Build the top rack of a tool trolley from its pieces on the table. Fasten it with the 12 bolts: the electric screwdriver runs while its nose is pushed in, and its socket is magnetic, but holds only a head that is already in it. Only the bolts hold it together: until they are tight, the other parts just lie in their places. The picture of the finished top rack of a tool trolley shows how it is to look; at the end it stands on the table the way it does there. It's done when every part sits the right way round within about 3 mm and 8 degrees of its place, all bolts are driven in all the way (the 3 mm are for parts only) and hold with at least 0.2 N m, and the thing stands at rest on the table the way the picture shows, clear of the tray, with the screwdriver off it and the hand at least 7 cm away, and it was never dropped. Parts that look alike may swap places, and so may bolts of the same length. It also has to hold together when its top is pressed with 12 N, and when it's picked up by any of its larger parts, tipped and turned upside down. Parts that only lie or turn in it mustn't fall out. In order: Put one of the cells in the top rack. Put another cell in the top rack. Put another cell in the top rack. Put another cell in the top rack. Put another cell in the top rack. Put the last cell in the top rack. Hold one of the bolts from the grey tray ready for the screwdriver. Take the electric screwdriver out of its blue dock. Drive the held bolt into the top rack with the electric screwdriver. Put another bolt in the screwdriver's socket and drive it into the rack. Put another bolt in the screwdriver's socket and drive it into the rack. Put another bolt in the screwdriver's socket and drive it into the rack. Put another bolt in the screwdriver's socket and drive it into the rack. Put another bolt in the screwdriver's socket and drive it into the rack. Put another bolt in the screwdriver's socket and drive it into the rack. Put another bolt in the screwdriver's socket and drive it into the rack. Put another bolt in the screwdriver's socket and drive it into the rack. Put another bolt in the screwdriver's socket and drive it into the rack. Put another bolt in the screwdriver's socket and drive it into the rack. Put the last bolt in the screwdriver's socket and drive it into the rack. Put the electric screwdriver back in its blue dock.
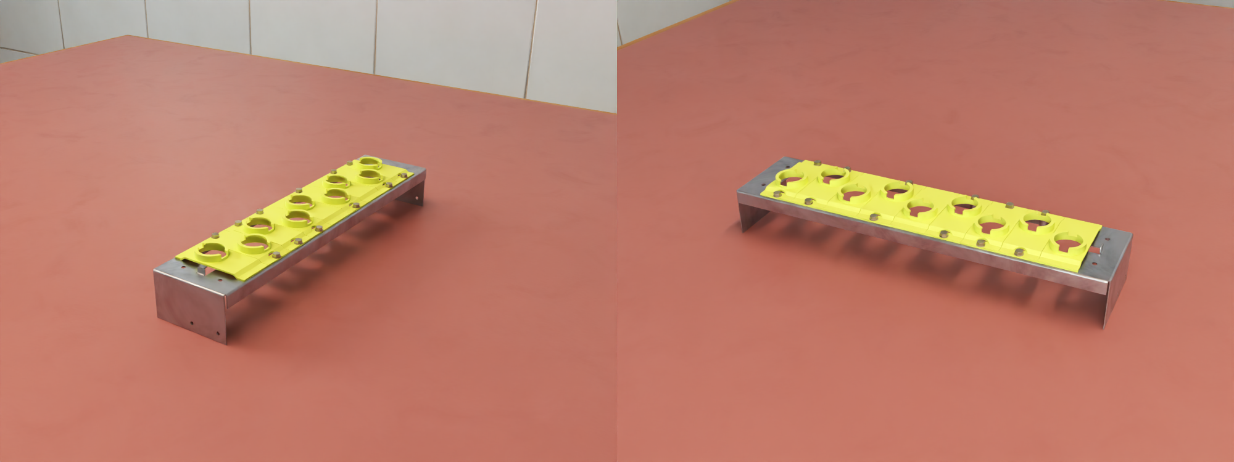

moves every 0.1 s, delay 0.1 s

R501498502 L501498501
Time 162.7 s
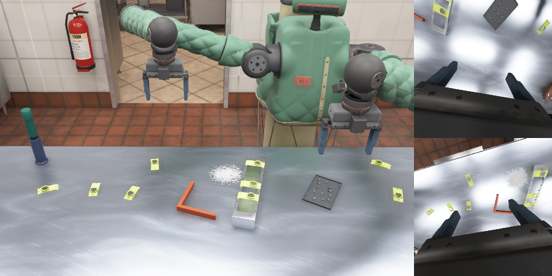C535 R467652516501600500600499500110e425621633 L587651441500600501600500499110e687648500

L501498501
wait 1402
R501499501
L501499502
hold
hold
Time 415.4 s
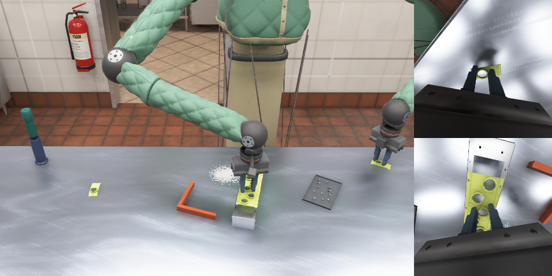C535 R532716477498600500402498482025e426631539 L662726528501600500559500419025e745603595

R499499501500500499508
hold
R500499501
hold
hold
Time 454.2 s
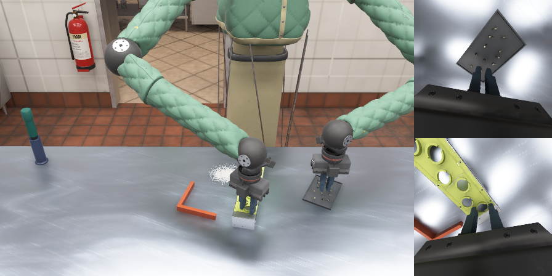C535 R530717455502600500579498439025e434618527 L596718481500600501599500489010e699639550

L491500499500538500500e490489483
L491499499500539500500
L492500499500538500500
L492501499500538500500
L493502499500537500500
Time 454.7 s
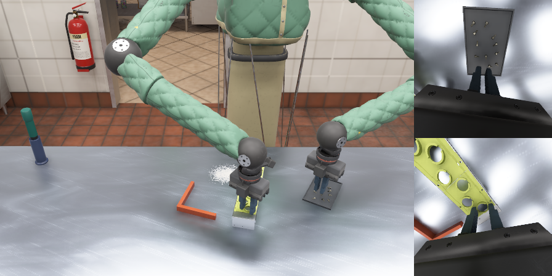C535 R530717455502600500579498439025e434618527 L591719480500600500566500425010e696633542

L493503499500535500500
L492505500500530500500e489494487
L492505499499524500500
L494504499500515500500
L497503501500508500500
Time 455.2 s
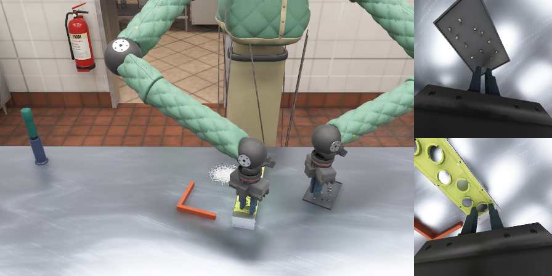C535 R530717455502600500579498439025e434618527 L587721479501600499519499402010e693630538

hold
L500499501
hold
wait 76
L500499501
L502501501500501500500
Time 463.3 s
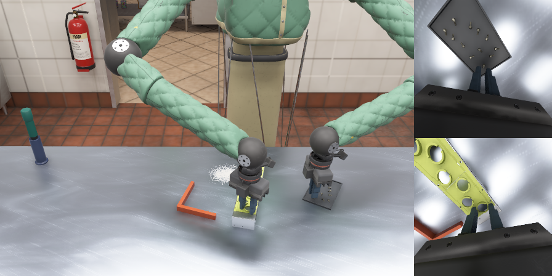C535 R530717455502600500579498439025e433618527 L587722479501600499515499401010e693630538

L504503502
L506505502500501500500
L506506502
L505506502
L502505502
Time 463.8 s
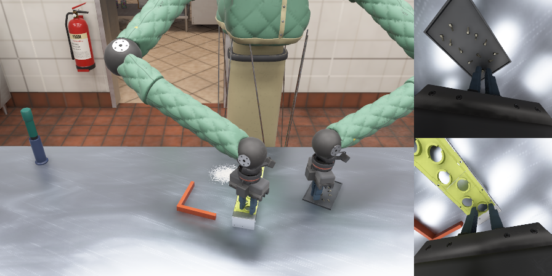C535 R530717455502600500579498439025e433618527 L590725479501600500514500401010e694631539

L500503502
hold
L500500501
L500499501500501500497
L500499501500501500504
